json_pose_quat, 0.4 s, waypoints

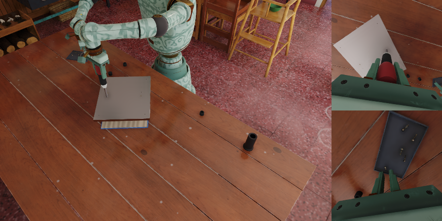R 554 -174 35, 0 0 -100, -30 -95 0, 15. L 639 332 246, 0 0 -100, 25 -97 0, 37. Base. Camera 897 1237 972, -38 -55 -74, -82 57 -1
{"right": {"position": [0.554, -0.174, 0.035], "rotation": [0.001, -0.988, 0.152, -0.001], "gripper": 0.015}, "left": {"position": [0.639, 0.332, 0.246], "rotation": [0.001, -0.992, -0.126, -0.002], "gripper": 0.037}, "base": [0.000, 0.000, 0.000]}

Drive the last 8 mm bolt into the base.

{"left": {"position": [0.639, 0.332, 0.243], "rotation": [-0.002, -0.992, -0.126, -0.002], "gripper": 0.000}}
